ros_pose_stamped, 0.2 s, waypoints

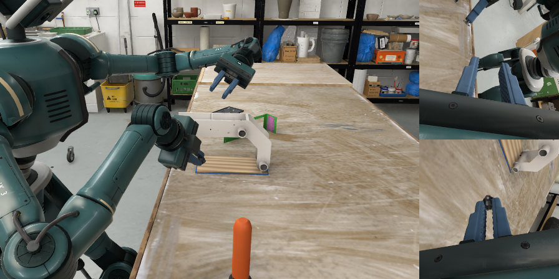R 435 -29 188, 36 64 -68, 22 65 73, 11. L 478 188 296, -44 -79 -43, -86 24 45, 30. Base. Camera 509 -793 560, -5 92 -39, 100 6 0
right_pose: {position: {x: 0.4345, y: -0.0290, z: 0.1878}, orientation: {x: 0.177, y: 0.900, z: 0.378, w: 0.125}}
right_gripper: {position: 0.0107}
left_pose: {position: {x: 0.4781, y: 0.1882, z: 0.2963}, orientation: {x: 0.602, y: -0.593, z: 0.142, w: 0.516}}
left_gripper: {position: 0.0303}
base: {forward: 0.0000, left: 0.0000, turn_left: 0.000}

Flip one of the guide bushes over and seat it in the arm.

right_pose: {position: {x: 0.4369, y: 0.0105, z: 0.2315}, orientation: {x: 0.143, y: 0.836, z: 0.499, w: 0.177}}
right_gripper: {position: 0.0003}
left_pose: {position: {x: 0.4814, y: 0.1637, z: 0.3182}, orientation: {x: 0.550, y: -0.543, z: 0.169, w: 0.611}}
base: {forward: -0.0002, left: 0.0000, turn_left: 0.000}
